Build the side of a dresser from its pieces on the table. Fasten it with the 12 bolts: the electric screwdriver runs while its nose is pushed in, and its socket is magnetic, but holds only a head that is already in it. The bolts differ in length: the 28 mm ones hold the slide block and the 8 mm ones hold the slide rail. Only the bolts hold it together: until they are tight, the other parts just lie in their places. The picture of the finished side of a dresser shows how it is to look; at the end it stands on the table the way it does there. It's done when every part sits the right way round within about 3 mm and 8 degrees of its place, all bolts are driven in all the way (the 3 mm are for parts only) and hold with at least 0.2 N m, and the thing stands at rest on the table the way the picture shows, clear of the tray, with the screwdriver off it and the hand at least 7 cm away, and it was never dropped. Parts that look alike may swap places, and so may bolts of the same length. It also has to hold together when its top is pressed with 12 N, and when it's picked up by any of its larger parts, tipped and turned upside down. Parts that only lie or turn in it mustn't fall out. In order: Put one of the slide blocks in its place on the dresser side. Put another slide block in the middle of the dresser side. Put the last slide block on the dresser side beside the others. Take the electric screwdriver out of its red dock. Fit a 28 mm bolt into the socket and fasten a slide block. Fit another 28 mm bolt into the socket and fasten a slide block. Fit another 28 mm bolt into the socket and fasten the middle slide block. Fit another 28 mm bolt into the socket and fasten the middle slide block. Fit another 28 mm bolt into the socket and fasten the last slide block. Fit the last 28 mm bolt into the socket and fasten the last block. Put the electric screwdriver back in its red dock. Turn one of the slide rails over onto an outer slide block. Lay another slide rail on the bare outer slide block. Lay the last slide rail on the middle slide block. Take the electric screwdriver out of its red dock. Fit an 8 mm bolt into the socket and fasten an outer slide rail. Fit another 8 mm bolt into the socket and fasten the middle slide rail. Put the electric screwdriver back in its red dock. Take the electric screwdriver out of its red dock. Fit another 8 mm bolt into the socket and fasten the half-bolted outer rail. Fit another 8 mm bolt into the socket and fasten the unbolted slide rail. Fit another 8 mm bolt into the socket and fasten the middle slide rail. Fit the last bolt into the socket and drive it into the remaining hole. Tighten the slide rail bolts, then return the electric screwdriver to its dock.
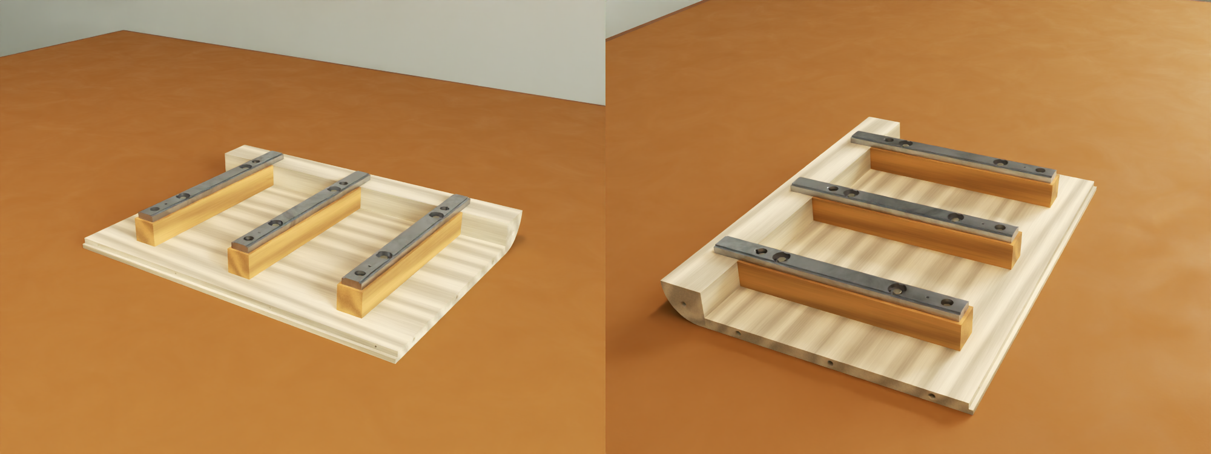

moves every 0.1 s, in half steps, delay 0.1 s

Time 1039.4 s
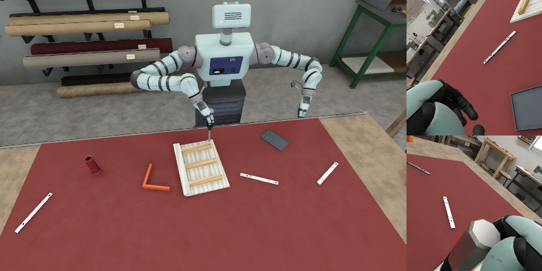C549 R512690441522597514548502412024t509520604i519558606m503553605e424664485 L632704465500600500521500598002t514472591i515449592m505464563e668680553

hold
hold
R498496504
R498498504
R498498504
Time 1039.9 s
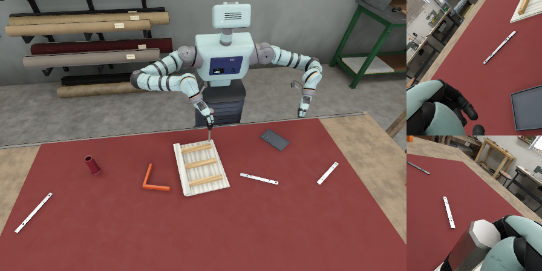C549 R512690441522597514548502412024t509520604i519558606m503553605e424664485 L632704465500600500521500598002t514472591i515449592m505464563e668680553

R498498504
R498498504
R499500502
R499500502
R499500502
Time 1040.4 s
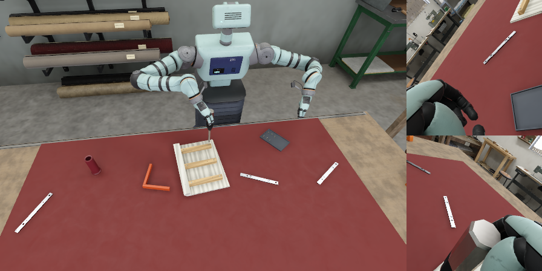C549 R512691441522597514548502412024t509520604i518558606m503553605e424664486 L632704465500600500521500598002t514472591i515449592m505464563e668680553

R498502504
R498506504
R499494502
Rt504519494
hold
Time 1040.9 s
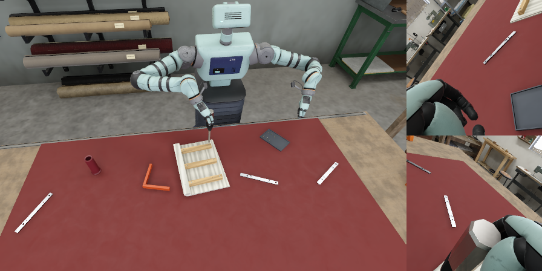C549 R512692442522597514548502412024t509520604i518558606m503553605e424664486 L632704466500600500521500598002t514472591i515449592m505464563e668680553

hold
hold
hold
hold
hold
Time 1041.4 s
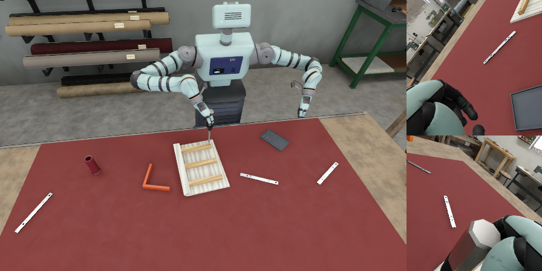C549 R512692441522597514548502412024t509520604i518558606m503553605e424664486 L632704465500600500521500598002t514472591i515449592m505464563e668680553

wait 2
R499494502
R498490504
R500488504
hold
R501492503
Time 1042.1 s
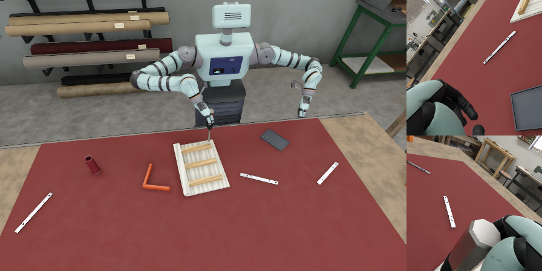C549 R512691442522597514548502412024t509520604i518558606m503553605e424664486 L632704465500600500521500598002t514472591i515449592m505464563e668680553

hold
hold
hold
hold
Rt505519495
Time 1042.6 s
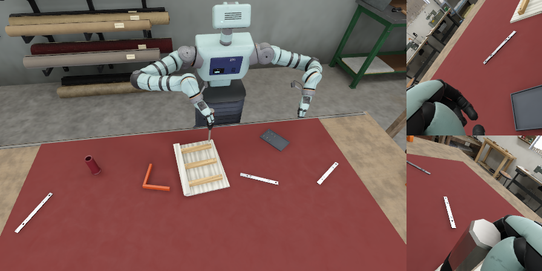C549 R512691442522597514548502412024t509520604i518558606m503553605e424664485 L632704465500600500521500598002t514472591i515449592m505464563e668680553

hold
hold
hold
R498496504
R498498504
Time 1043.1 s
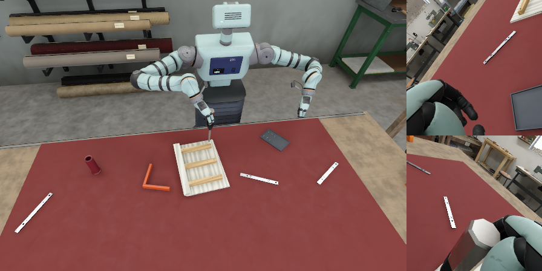C549 R512691442522597514548502412024t510520604i518558606m503553605e424664485 L632704465500600500521500598002t514472591i515449592m505464563e668680553

R497500503t503519495
R498500504
R499500502
R499500502
R499502502
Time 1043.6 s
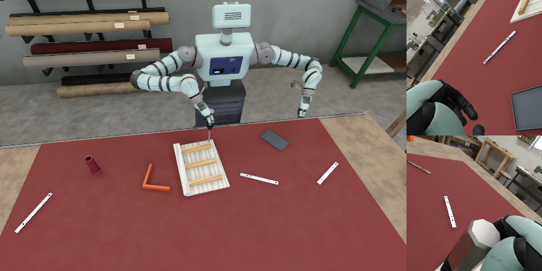C549 R512692442522597514548502412024t509519604i518558606m503553605e424664486 L632704465500600500521500598002t514472591i515449592m505464563e668680553

R498506504
R499494502
hold
hold
hold
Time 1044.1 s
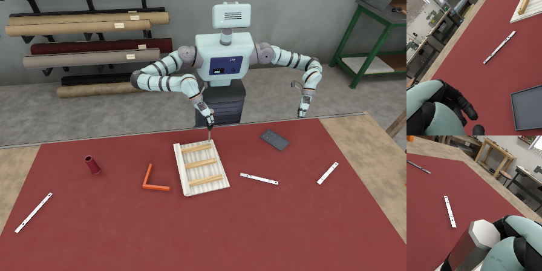C549 R512692442522597514548502412024t509519604i518558605m503553605e424664486 L632704465500600500521500598002t514472591i515449592m505464563e668680553

hold
hold
hold
hold
hold
R498494504
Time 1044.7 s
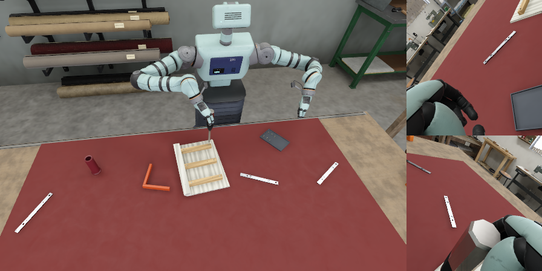C549 R512692442522597514548502412024t509519604i518558605m503553605e424664486 L632704465500600500521500598002t514472591i515449592m505464563e668680553

hold
R499492502
R499488502
hold
Rt505520494
R499494502
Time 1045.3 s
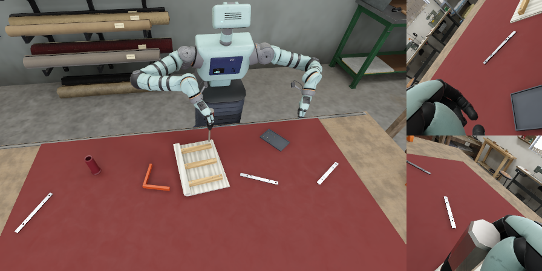C549 R512691442522597514548502412024t509519604i518558605m503553605e424664486 L632704465500600500521500598002t514472591i515449592m505464563e668679553

hold
hold
hold
hold
hold
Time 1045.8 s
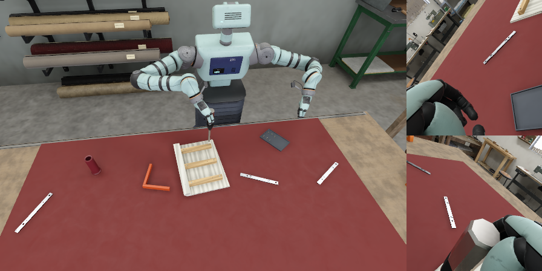C549 R512691442522597514548502412024t509520604i518558606m503553605e424664485 L632704465500600500521500598002t514472591i515449592m505464563e668680553

R498496504
R498498504t504519494
hold
R499498502
R501500503
R501500503
